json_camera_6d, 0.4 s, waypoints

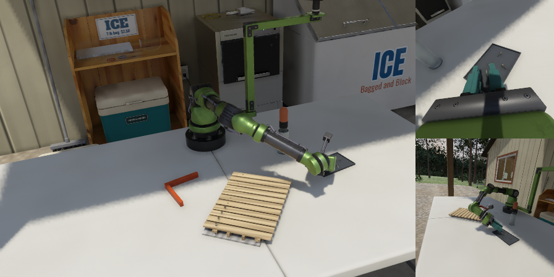R 418 79 1478, 37 1 93, 92 13 -37, 22. Camera 1622, -8 -87 -49
{"arm": {"position": [0.418, 0.079, 1.478], "rotation": [0.121, -0.992, -0.042, 0.920, 0.128, -0.371], "gripper": 0.022}}

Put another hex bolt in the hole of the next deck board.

{"arm": {"position": [0.423, 0.094, 1.493], "rotation": [0.120, -0.992, -0.043, 0.920, 0.128, -0.371], "gripper": 0.011}}
